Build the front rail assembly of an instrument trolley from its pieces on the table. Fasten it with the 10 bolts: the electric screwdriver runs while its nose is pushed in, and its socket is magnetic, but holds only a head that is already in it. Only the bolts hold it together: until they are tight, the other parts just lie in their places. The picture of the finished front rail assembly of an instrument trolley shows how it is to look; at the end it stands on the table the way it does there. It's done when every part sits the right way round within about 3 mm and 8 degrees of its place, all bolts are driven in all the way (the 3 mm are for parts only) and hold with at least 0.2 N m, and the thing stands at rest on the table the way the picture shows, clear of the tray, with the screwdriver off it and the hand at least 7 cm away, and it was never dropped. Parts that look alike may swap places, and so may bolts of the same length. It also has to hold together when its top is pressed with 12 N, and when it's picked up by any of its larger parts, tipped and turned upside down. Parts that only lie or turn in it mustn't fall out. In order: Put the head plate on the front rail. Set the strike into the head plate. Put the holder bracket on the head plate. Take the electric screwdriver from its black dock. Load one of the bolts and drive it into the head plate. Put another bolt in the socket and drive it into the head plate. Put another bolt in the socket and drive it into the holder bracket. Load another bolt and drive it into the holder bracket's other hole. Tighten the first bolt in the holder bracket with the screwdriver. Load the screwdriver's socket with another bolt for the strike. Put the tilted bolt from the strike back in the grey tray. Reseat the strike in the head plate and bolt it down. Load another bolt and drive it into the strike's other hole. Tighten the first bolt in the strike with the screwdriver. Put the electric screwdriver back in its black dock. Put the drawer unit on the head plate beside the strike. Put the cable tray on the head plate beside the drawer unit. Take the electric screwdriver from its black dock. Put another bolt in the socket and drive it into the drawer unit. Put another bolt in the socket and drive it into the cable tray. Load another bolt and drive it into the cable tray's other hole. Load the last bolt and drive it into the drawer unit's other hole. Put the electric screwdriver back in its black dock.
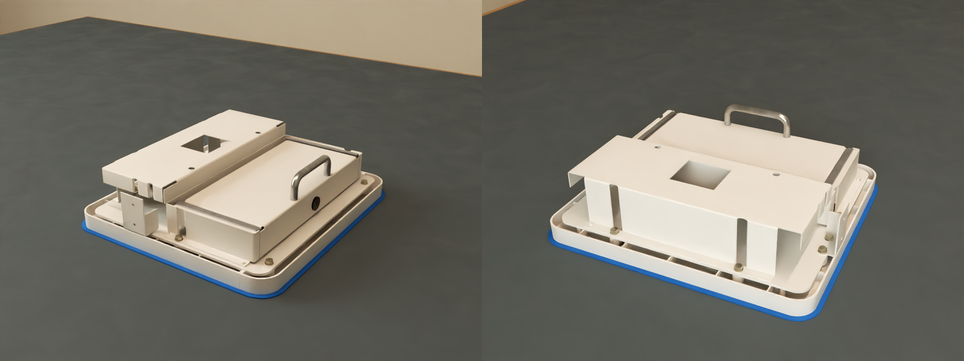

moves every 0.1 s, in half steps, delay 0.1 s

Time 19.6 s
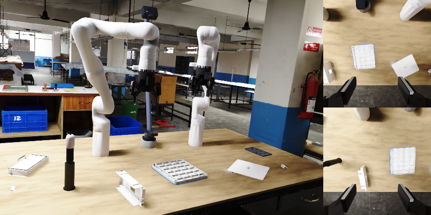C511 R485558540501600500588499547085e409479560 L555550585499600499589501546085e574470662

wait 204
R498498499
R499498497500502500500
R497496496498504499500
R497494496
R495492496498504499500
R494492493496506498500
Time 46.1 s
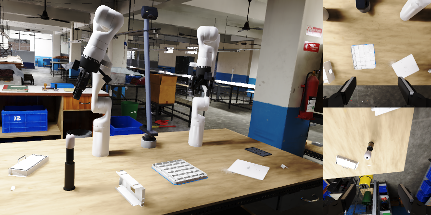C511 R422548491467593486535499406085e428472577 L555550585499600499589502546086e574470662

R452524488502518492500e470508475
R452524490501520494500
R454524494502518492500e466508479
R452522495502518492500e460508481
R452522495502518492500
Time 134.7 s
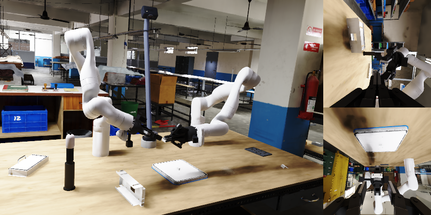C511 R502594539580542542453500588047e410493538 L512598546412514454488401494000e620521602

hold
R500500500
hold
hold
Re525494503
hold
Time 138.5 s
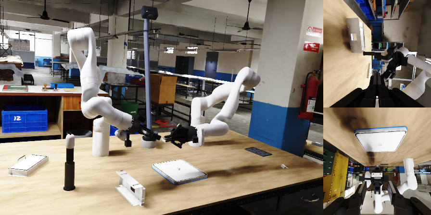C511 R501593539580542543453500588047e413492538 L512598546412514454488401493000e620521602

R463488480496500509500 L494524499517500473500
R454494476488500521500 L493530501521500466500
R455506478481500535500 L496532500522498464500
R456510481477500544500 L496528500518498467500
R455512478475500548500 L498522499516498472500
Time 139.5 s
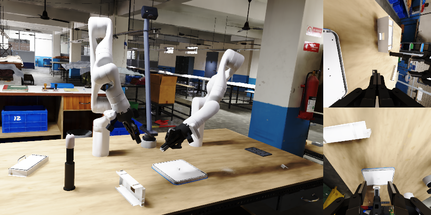C511 R478596529538590521453499588047e425475568 L510610546430562464447421469000e597499611

R451510477475500548500 L497512501507500486500
R455508478477498544500e535494534 L500512500507498486500
R463504480480498537500 L498512499509498486500
R477502489486500524500 L496510500509500486500
L497512501507500486500
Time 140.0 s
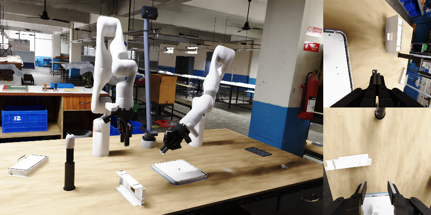C511 R467598524505600505453498588047e433472578 L510613546438572468438430463000e585494613

L497512501507500486500
L497514501510500485500
L497516501510498483500
L497514501511498481500
L497514501509500480500
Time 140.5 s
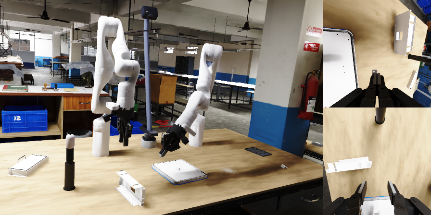C511 R465598523500600502454499589047e434472579 L509617546450583475429444457000e569491614

L497516501510500478500
L496520500513498477500
L496522500514498476500
L497524501515500474500
L497524501516500472500
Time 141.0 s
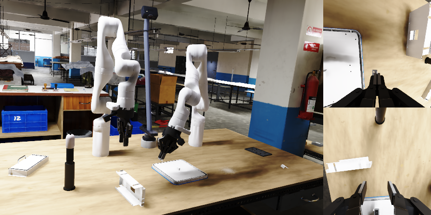C511 R466598523500600502454499589047e434472579 L509622546468593484420464452000e548493616

L496526500516498470500
L495530502517498468500
L495536502517500468500
L497540501516500470500
L497540501511500481500
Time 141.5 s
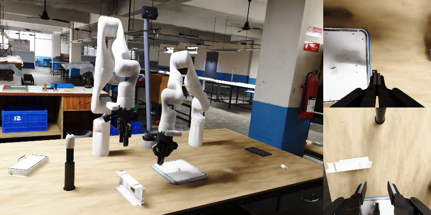C511 R466598523500600502454499589047e434472579 L508629546494600498415494448000e527504614

L499536502
L500524500501500498500
hold
hold
hold
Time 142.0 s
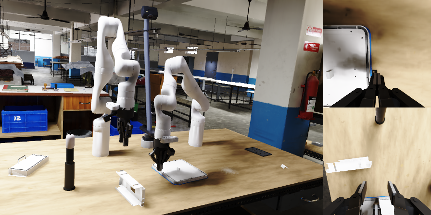C511 R465598523500600502454499589047e434472579 L508635546501600501415501448000e521512610

hold
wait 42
L504500502
L519502511
L536504522
L548506529
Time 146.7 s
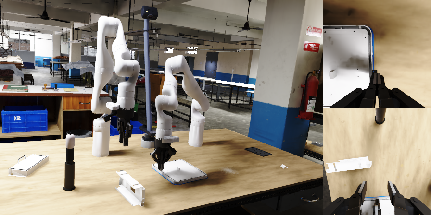C511 R466598523500600502454499589047e434472579 L509635547501600502415502448000e522511611

L545506530
L529506518501500498500
L510504507
L499504502
hold
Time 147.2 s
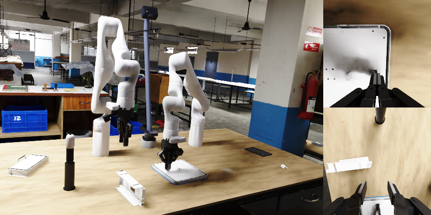C511 R466598523500600502454499589047e434472579 L518637553501600502415502448000e526507612

L500502500
hold
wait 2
Le516496494
hold
hold
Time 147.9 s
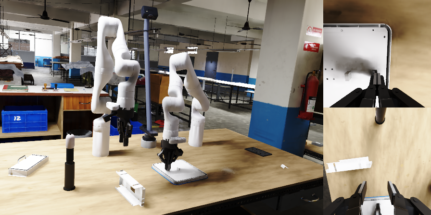C511 R466598523500600502454499589047e434472579 L518637553501600502415502448000e526507612

hold
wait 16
L500502500
L500504500
L500506500
L500504500
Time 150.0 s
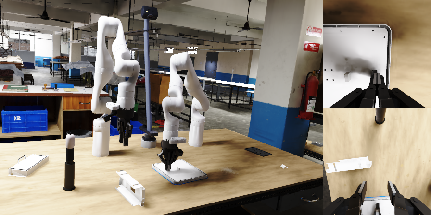C511 R466598523500600502454499589047e434472579 L518638553501600502415502448000e527507611

L500504500
L500504500
L500506500
L500500500
hold
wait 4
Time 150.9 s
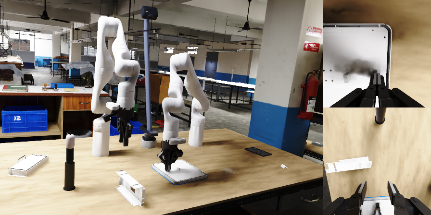C511 R466598523500600502454499589047e434472579 L518638552501600502415502448000e527507611

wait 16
L500500500500500500514
hold
L500500500500500500507
L500498500
L500494500
L500486500
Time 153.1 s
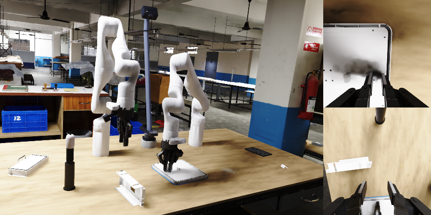C511 R466598523500600502454499589047e434472579 L518638553501600502415502448012e527507611

L500482500
L500488500
L500496500
hold
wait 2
Le511498496
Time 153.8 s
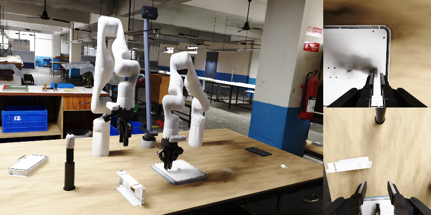C511 R466598523500600502454499589047e434472579 L518635553501600502415502448013e528505612

hold
hold
hold
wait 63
L500496500
L500474500
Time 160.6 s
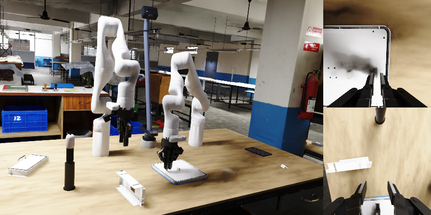C511 R466598523500600502454499589047e434472579 L518635553501600502415502448013e529505612

L506454501500500500504
L531454508497498501500
L565474522499496502503
L591486528498494504500
L598492531496496505500
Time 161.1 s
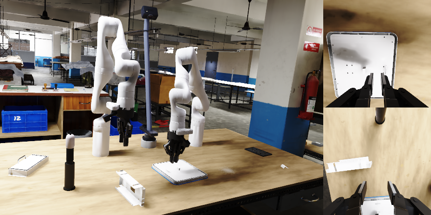C511 R466598523500600502454499589047e434472579 L528627555501600501416501446016e534498616

L601498535496496503500
L601498535496494503503
L600498532496494503500
L600498532496494503505
L602500533496494503500
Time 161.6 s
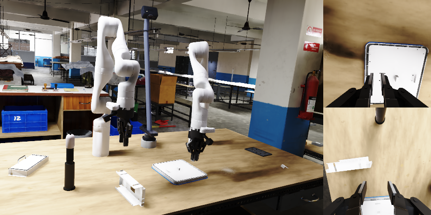C511 R466598523500600502454499589047e434472579 L554626564497600497418496442022e551489620

L602498533496496503500
L600498532498496504500
L598498531497494505503
L600500532496494505500
L600500532496494503500e560494513
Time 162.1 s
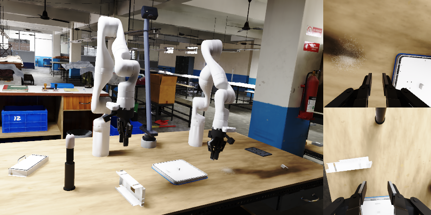C511 R466598523500600502454499589047e434472579 L581626572494600494422491439024e570484624

L599500534496494503500
L604500534496494503503
L602500533496496503500
L601500530497494505500
L598500531497494505500
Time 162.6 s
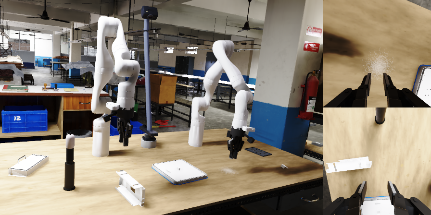C511 R466598523500600502454499589047e434472579 L608626581491599490425487435027e587483628

L600500532496494503503
L600500532496494503500
L603500531496494503500
L600500532497496505500
L599500534497496505503
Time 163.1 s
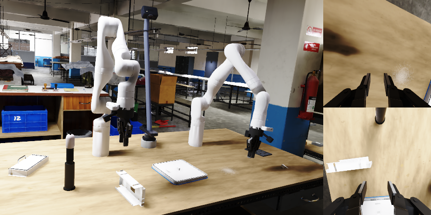C511 R466598523500600502454499589047e434472579 L635625589488598486429482432030e605486632

L601500535496494503500e559522510
L600498532496494503500
L600498532497494505500
L600498532497494505503
L599500529496496505500
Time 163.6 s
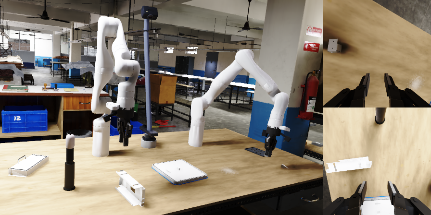C511 R466598523500600502454499589047e434472579 L662625597485597483433477429037e621493636

L599502529496496505500
L602502533496494503500
L596502530496494503500
L567518521
L531534510499498502505
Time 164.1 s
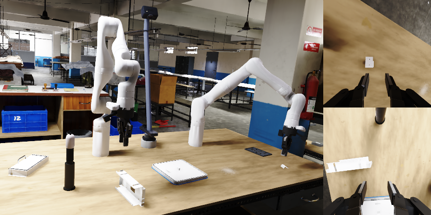C511 R466598523500600502454499589047e434472579 L688625605482596479437473427036e639504641

L506528501
hold
L500500500
L498502499500500500497
hold
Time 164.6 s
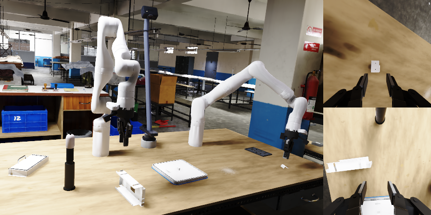C511 R466598523500600502454499589047e434472579 L690630606482596479438472427041e644508641

hold
hold
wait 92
L500502500
L500514500500502500500
L499526497
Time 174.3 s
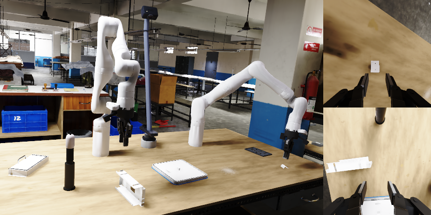C511 R466598523500600502454499589047e434472579 L690630606482596479438472427038e644508641

L499536497
L497534496
L497532496
L495526496
L496516494
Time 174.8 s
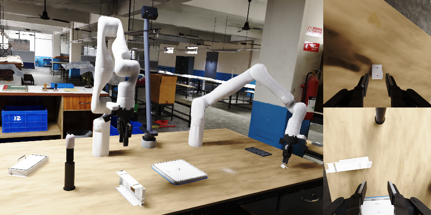C511 R466598523500600502454499589047e434472579 L690638605481596479437472427038e647513640

L498510495500500500462
hold
hold
hold
hold
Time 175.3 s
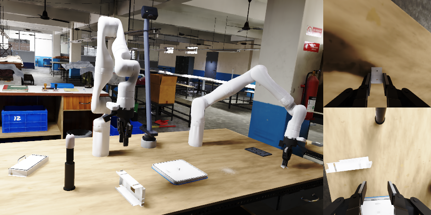C511 R466598523500600502454499589047e434472579 L689641604481596479437472427026e647514639

hold
hold
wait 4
Le508498520
hold
hold
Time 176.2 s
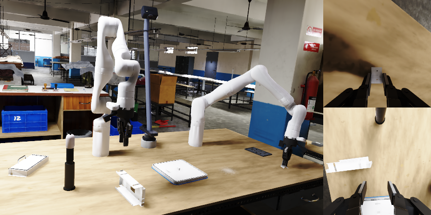C511 R466598523500600502454499589047e434472579 L689641604481596480437472427025e648514641

hold
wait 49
R512500503502494496497 L500490500
R540498510504482491500 L500468500
R566496514507470486494 L495446497498504499500
R583492517508462479500 L484434492497510501500
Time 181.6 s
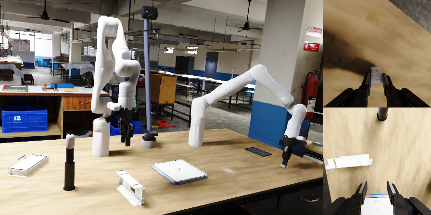C511 R469598524503600503448499586044e434472578 L689638605481596479437472427025e647512642

R588492520507458477496 L460444481494520504500
R593492522506456474500 L432460466487534505500
R594494525504456473496 L412476458481542507500
R593494522502458472500 L407482458480544506500
R593492522500458471496 L409480459478544505500
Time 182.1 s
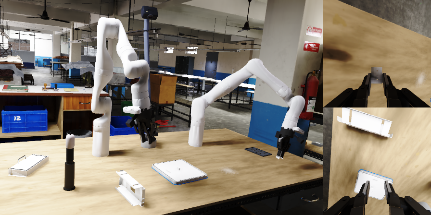C511 R493596529520597513420509560034e436474571 L676626598473593476423464447025e641504645

R593492522499458469500 L405480457478544505500
R595492523498460468496 L405480457476544504500
R593492522496462467500 L408480456473542505500
R593490522494462466496 L407484458473540505500
R593490520492462465500e498528444 L408480456471540504500
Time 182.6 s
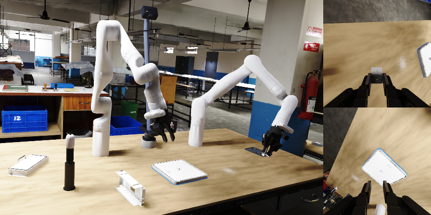C511 R518594535539589522409533526027e438478561 L651621587459586470411455490025e639500649

R595492519490462464496 L408478456470540503500
R597492520489464464500 L409478459468538502500
R594490521486466464496 L409480459468538502500
R593490522487468463500 L407480458466536502500e508508497
R592494522487470463497 L408480456466534502500
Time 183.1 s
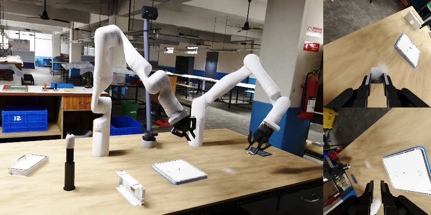C511 R544592541556577530421561491017e440487546 L626615576445576465417457535025e640500650

R588498520485474466500 L407482458464534501500
R576504521488482474500 L407482458462534500500
R557518520493490486500 L407480458462532502500
R532524513 L407478458462530502500
R514514509 L408480461460528501500
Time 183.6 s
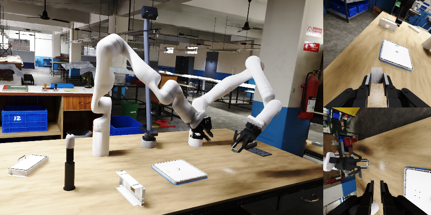C511 R565592546566566535442575469014e446499533 L601610564433563461435475572025e643504649

R504502502501502498500 L414480461461526499500
L428482466467522500500
L448488475476514500500
L475496488
hold
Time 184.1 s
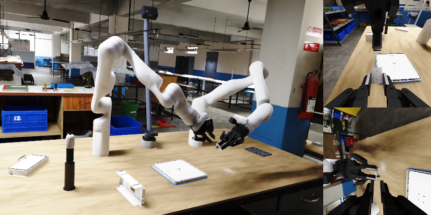C511 R567594547567565536443576469014e447500532 L580605555424551459453500588025e649512645

hold
hold
hold
hold
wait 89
R505506503
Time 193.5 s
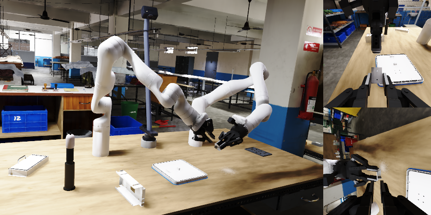C511 R566594547567565535443576469014e447500532 L580605554424550459453501588025e649513645

R510512507500498500500
R517518510500496500500
R520518509500496500500
R521518512500496500500
R517518510
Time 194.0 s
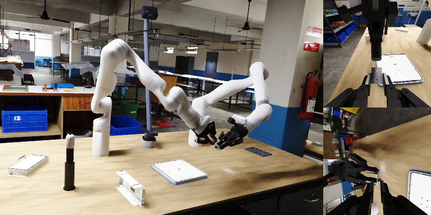C511 R570598549566565537443576468014e451503530 L580605554424550459453501588025e649513645

R515516510500498500500
R513514506
R511510505
R508506506500500500486
hold
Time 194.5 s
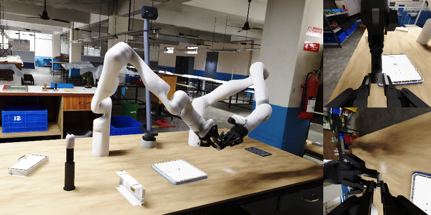C511 R574601551565565538444576467014e455506529 L580605554424550459453501588025e649513645

hold
hold
hold
hold
hold
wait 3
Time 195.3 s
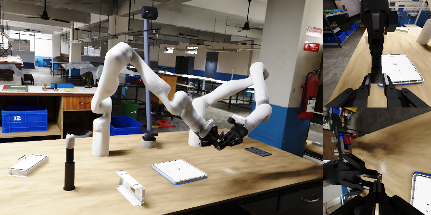C511 R574602551565565538444576467000e456506529 L580605554424550459453501588025e649513645

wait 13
L500500500500500500515
L500500500500500500513
hold
hold
L504498502
L513492506
